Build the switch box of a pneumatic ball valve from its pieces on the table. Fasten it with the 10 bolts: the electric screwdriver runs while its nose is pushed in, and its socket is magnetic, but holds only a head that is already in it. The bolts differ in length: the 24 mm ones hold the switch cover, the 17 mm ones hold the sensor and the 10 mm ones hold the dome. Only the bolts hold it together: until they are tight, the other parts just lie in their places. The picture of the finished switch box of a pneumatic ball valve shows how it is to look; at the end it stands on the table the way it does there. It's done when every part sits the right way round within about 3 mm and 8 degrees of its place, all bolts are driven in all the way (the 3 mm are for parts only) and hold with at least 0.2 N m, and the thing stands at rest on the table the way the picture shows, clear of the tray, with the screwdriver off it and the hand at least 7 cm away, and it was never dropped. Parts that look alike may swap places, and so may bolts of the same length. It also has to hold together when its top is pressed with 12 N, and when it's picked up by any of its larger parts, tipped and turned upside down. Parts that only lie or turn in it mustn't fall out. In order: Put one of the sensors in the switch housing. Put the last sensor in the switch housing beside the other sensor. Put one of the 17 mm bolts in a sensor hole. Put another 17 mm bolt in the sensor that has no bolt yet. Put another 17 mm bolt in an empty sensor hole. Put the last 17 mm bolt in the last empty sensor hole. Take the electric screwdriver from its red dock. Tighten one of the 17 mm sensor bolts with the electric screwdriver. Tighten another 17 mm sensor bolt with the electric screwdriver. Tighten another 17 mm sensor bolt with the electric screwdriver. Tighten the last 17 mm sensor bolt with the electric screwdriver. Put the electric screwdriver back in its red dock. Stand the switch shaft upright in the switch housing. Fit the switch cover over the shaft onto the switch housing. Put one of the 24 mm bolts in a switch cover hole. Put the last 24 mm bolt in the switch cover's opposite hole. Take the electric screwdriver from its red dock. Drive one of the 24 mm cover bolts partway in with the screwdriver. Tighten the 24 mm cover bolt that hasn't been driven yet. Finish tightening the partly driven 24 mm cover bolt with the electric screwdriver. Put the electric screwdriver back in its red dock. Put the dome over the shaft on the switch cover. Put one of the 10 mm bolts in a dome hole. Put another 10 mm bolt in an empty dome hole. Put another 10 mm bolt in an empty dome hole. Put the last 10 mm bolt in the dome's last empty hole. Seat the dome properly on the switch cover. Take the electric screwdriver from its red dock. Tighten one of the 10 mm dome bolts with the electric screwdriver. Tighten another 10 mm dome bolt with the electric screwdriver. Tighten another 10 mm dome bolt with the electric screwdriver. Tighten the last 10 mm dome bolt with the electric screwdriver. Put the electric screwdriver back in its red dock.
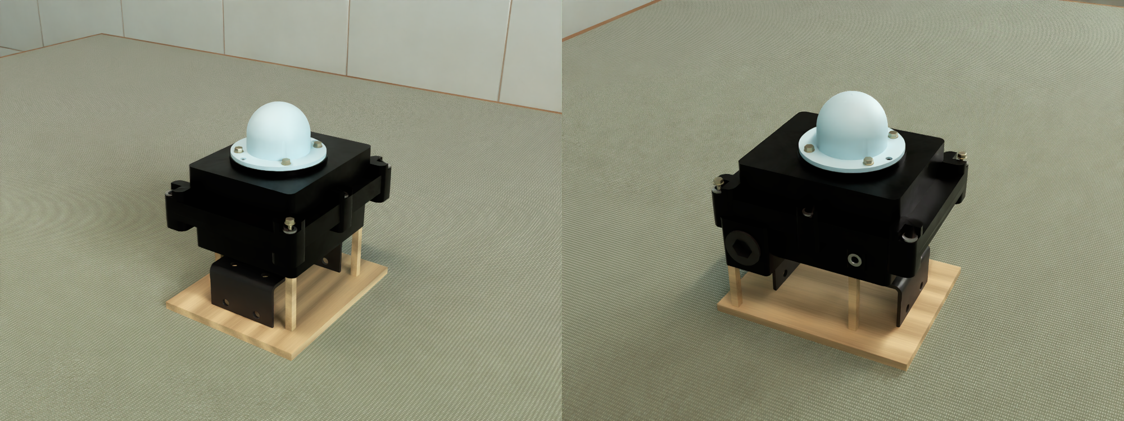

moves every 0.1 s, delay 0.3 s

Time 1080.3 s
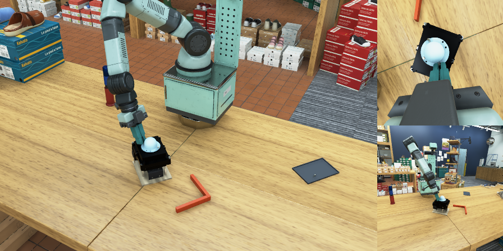C535 R457717528527594478436500423006e437598592

hold
hold
hold
hold
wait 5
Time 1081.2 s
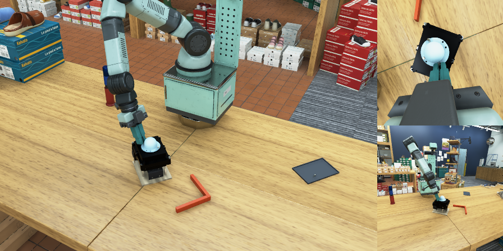C535 R457717528527594478436500423006e437598592

hold
hold
hold
hold
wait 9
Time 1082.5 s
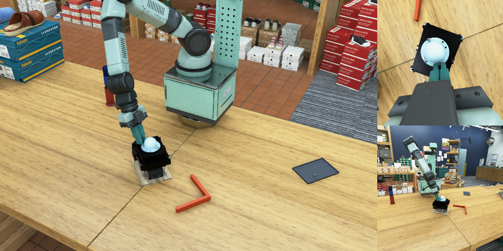C535 R457717528527594478436500423006e437598592

hold
hold
hold
hold
hold
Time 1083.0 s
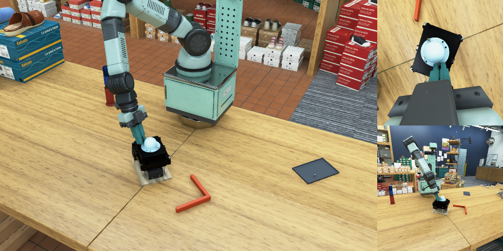C535 R457717528527594478436500423006e437598592

hold
R500500501
R500499501
R500499501500500500514
R500498500500500500504
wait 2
